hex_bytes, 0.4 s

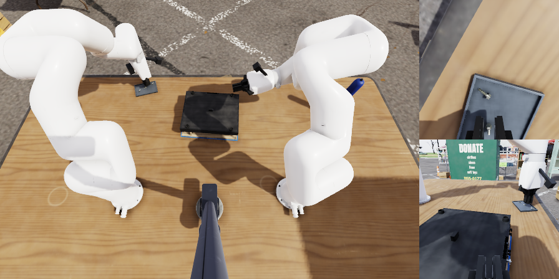R 128 661 601, -97 19 -14, -14 0 99, 6. L -327 740 714, 0 100 0, 54 0 -84, 10. Head 0 63. Camera 788, 0 89 45, 100 0 0

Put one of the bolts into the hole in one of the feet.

79C80481F80C8197F4FFF7FF800800800800800E23800800
